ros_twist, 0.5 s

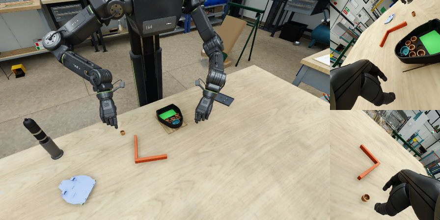R 424 -388 83, 0 1 -100, 98 -22 0, 20, tips 13 17 105, 13 62 106, 6 36 63, -9 34 55, -18 33 50. L 558 -30 44, 0 0 -100, -49 87 0, 18, tips 13 -18 104, 12 -61 105, 5 -37 62, -8 -34 56, -18 -33 50. Base. Camera 944 -423 617, -63 34 -70, 49 87 -1

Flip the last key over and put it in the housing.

right_twist: {linear: {x: 0.011, y: 0.028, z: -0.078}, angular: {x: 0.00, y: 0.00, z: 0.15}}
right_gripper: {position: 0.020}
right_thumb: {thumb_x: 0.000, thumb_y: 0.000, thumb_z: 0.000}
right_index: {index_x: 0.000, index_y: 0.000, index_z: 0.000}
right_middle: {middle_x: 0.000, middle_y: 0.000, middle_z: 0.000}
right_ring: {ring_x: 0.000, ring_y: 0.000, ring_z: 0.000}
right_little: {little_x: 0.000, little_y: 0.000, little_z: 0.000}
left_twist: {linear: {x: 0.000, y: 0.000, z: 0.000}, angular: {x: 0.00, y: 0.00, z: 0.00}}
left_gripper: {position: 0.018}
left_thumb: {thumb_x: 0.000, thumb_y: 0.000, thumb_z: 0.000}
left_index: {index_x: 0.000, index_y: 0.000, index_z: 0.000}
left_middle: {middle_x: 0.000, middle_y: 0.000, middle_z: 0.000}
left_ring: {ring_x: 0.000, ring_y: 0.000, ring_z: 0.000}
left_little: {little_x: 0.000, little_y: 0.000, little_z: 0.000}
cmd_vel: {linear: {x: 0.000, y: 0.000}, angular: {z: 0.000}}
